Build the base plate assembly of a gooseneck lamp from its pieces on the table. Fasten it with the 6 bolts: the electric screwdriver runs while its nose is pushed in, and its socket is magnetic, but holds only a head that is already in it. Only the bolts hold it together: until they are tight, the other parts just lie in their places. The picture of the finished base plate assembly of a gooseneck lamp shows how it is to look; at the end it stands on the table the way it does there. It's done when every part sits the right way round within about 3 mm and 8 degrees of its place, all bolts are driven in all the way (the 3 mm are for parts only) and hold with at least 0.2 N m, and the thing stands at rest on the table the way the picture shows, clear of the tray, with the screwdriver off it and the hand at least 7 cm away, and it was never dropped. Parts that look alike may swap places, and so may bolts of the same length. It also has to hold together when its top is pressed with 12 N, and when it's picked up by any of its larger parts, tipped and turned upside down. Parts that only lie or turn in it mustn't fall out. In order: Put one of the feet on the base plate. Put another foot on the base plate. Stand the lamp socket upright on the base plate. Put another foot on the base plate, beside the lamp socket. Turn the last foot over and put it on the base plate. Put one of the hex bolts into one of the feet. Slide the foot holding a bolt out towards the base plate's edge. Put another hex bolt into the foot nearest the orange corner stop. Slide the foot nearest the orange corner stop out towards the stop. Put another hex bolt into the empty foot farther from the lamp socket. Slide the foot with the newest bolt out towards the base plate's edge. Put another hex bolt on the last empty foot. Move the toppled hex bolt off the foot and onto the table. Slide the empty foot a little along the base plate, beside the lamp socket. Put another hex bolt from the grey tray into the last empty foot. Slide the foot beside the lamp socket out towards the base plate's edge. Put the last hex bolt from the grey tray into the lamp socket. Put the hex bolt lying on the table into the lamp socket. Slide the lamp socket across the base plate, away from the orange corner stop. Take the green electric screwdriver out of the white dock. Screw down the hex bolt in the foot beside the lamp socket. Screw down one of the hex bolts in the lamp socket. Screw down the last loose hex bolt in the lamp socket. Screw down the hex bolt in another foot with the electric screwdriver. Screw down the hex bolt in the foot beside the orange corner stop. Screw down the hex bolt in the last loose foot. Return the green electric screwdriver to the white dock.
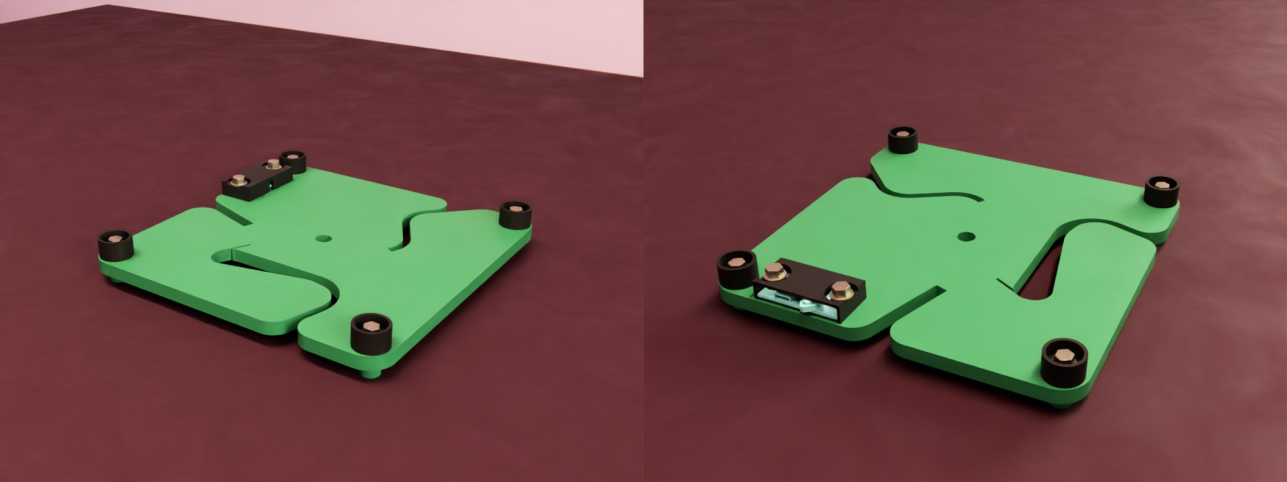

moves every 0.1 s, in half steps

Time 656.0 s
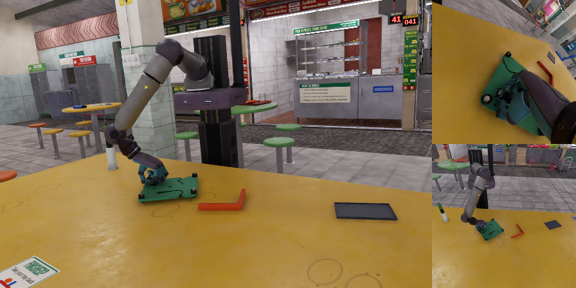C513 R431604552500600500600500505010t517528606i518563608m507543571r490541562l478539556e457486567

R466498496
R477498499
R484498499i501497499
hold
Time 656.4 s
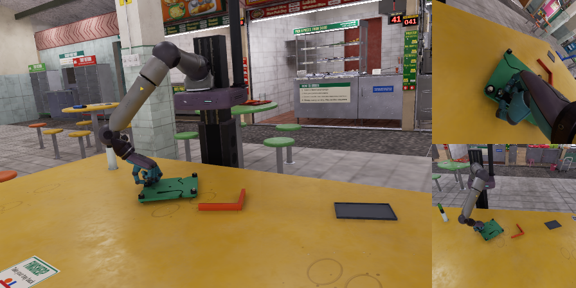C513 R426604552500600500600500505010t517528606i518563608m507543570r490541562l478539556e454487568

Ri500498499
Ri500499500
Rt500499500i500501500
Rt500497501i500503500
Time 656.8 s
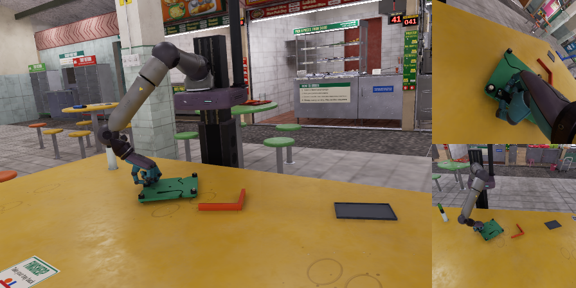C513 R426604552500600500600500505010t517528606i518563608m507543570r490541562l478539556e454488568

Rt499495500i499505499
Rt499495500i498508499m500500502r500500501l500500501
Ri499506500m500500503r500500503l500500502
Rm500500503l500500502
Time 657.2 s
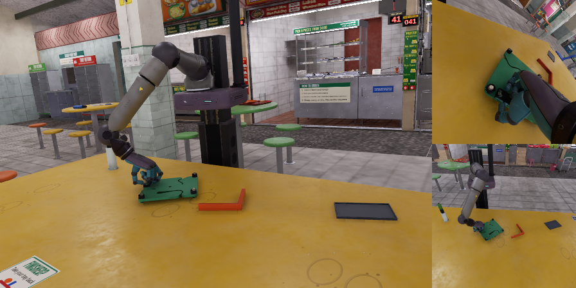C513 R426604552500600500600500505020t517522606i517571607m507543572r490541563l478539557e454488568

Rl501500502
R499496502m500500501r500500501
R499494502
R499492502m500500501
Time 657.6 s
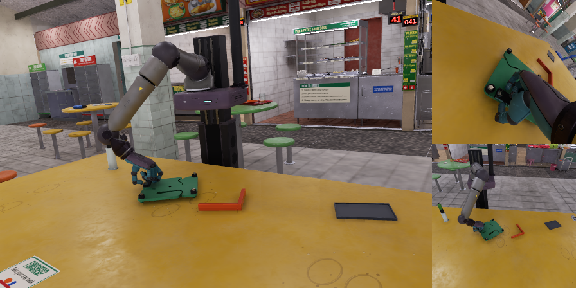C513 R426603552500600500600500505020t516522606i517572608m507543573r490541565l479539559e454487568

hold
hold
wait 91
R501494503
R501480503
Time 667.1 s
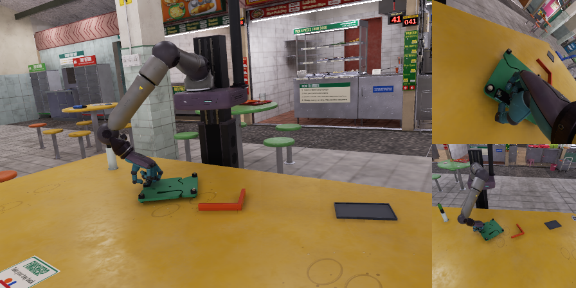C513 R426603552500600500600500505020t516522606i517572608m507543574r490541566l479539559e454487568

R498464506498502499500t499492502i499508502
R494446513496506499500t499488511i498517515
R488440521490514500500t500481517i499529517
R480448530484524502500t498473513
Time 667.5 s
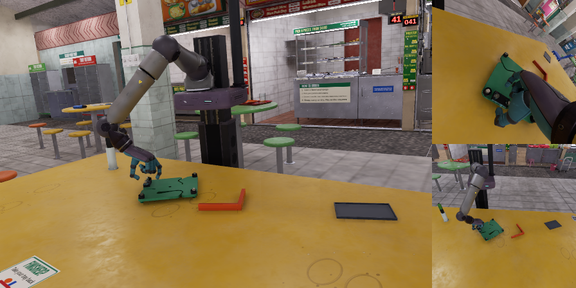C513 R425596553500600498600500502044t516509618i514593624m507543574r490541566l479539559e455481569

R477462538480534501500t501479505
R475474541477540502500t500489500i500504499
R475482541476542503500t500496499
R475484541477542506500
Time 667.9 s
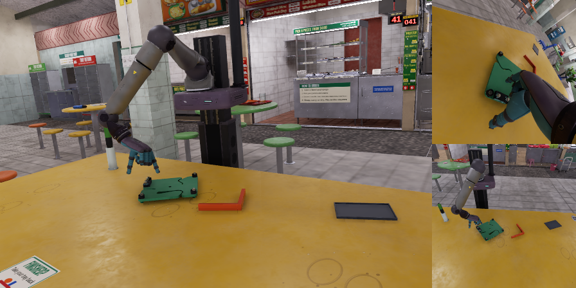C513 R421590558498599486598500482070t516489623i515605624m507543574r490541566l479539559e450472573

R476486542476542508500
R478486543477542509500
R477488545476542510500
R477486545478542511500
